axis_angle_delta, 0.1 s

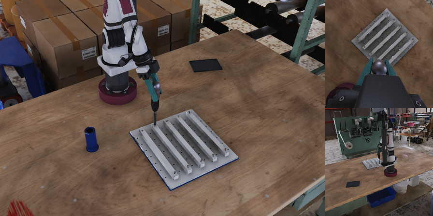R 297 6 190, 27 21 -94, 59 -81 0, 34. Camera 1101 -553 968, -61 45 -65, 57 82 3

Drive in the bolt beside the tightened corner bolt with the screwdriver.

position: 0.0 0.0 -0.2; gripper: 0.0
